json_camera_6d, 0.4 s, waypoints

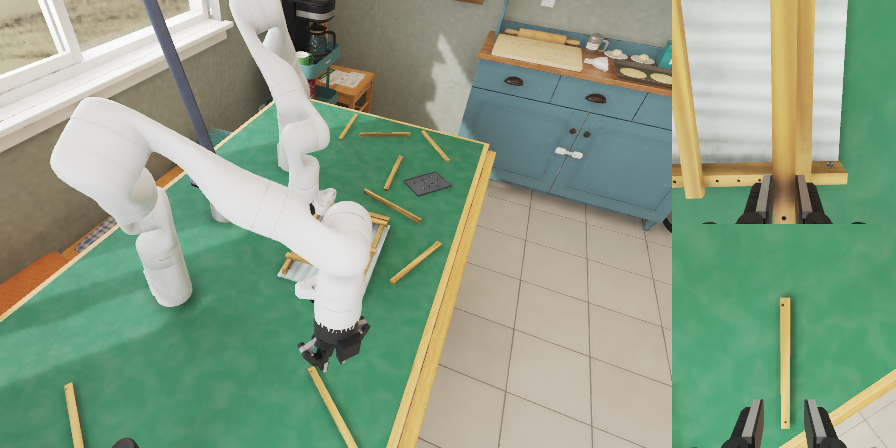R -6 246 764, -6 73 68, 88 -28 39, 29. L -93 36 1113, -9 73 67, -34 61 -71, 15. Camera 889, 5 -74 -67
{"right": {"position": [-0.006, 0.246, 0.764], "rotation": [-0.477, -0.616, 0.627, 0.877, -0.285, 0.387], "gripper": 0.029}, "left": {"position": [-0.093, 0.036, 1.113], "rotation": [0.936, 0.292, -0.196, -0.341, 0.612, -0.714], "gripper": 0.015}}

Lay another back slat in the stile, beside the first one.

{"right": {"position": [-0.006, 0.246, 0.764], "rotation": [-0.477, -0.616, 0.627, 0.877, -0.285, 0.387], "gripper": 0.029}, "left": {"position": [-0.094, 0.040, 1.118], "rotation": [0.936, 0.293, -0.194, -0.339, 0.613, -0.714], "gripper": 0.013}}
